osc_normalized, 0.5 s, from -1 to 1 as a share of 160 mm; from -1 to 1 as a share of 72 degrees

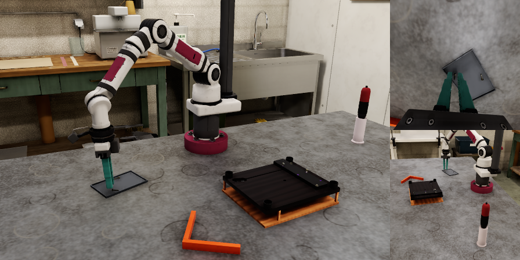R 216 -410 33, 2 5 -100, -95 32 0, 13. Camera 1182 -538 537, -87 36 -34, 38 92 0

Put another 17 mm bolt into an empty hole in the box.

[0.000, 0.005, -0.098, 0.000, 0.000, 0.000, 0.68]
